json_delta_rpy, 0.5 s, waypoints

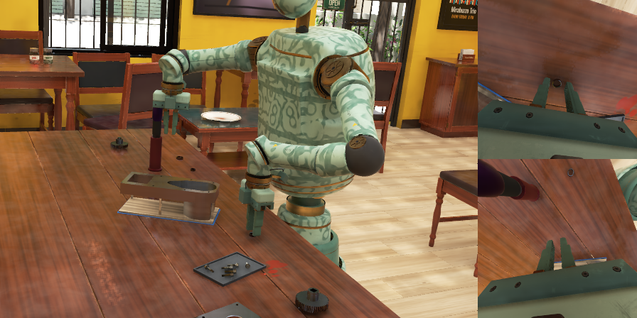R 404 -203 932, 0 0 -100, -90 43 0, 13. L 315 258 781, 0 -1 -100, 1 100 -1, 30. Base. Camera 1018 1610 1423, -41 -87 -29, -91 41 8

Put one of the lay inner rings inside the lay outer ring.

{"right": {"position": {"x": -1.0, "y": 0.1, "z": 0.4}, "rotation": {"roll": 0.1, "pitch": 0.0, "yaw": 0.0}}, "left": {"position": {"x": 0.0, "y": 0.0, "z": -10.0}, "rotation": {"roll": 0.2, "pitch": 0.3, "yaw": 0.0}}, "base": {"forward": 0.0, "left": 0.4, "turn_left": 0.0}}
